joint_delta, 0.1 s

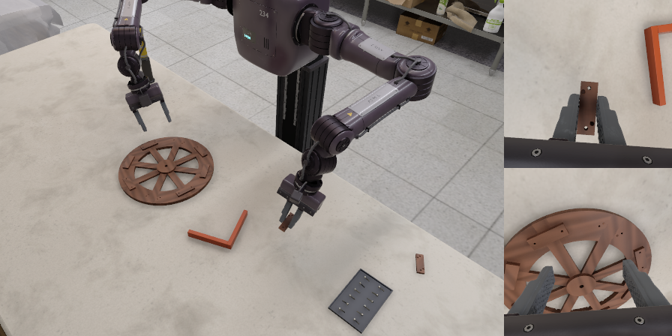R joints 97 45 -103 99 -65 17 -96, 489 -120 865, -4 35 -94, -89 42 19, 76. L joints 89 89 -96 100 -62 2 113, 471 454 844, 32 -13 -94, 17 -97 19, 18. Torso joints 654. Base. Camera 1026 896 1739, -49 -51 -70, -71 70 -1

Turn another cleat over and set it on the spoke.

R461585563557551559604500 L501493524509472624416482
